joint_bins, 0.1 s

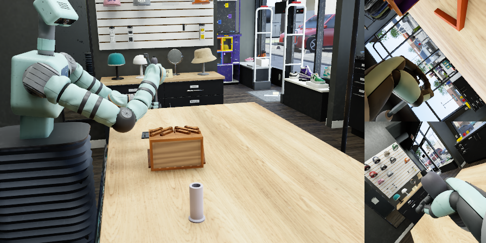R joints 64 20 -34 93 108 -46 64, 469 148 350, -55 83 -3, 83 55 1, 0, tips 11 45 98, 17 26 97, 5 35 64. L joints 50 30 -63 123 10 -124 35, 500 105 177, 69 70 -17, -71 70 1, 0, tips 15 -33 90, 16 -44 92, 6 -37 59. Torso joints 210. Base. Camera 354 -1507 543, 16 95 -27, 99 -17 -3

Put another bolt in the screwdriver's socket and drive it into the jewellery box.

128 128 128 128 128 128 128 0 128 128 128 128 128 128 128 128 128 128 128 128 128 128 128 128 0 128 128 128 128 128 128 128 128 128 128 128 128 128
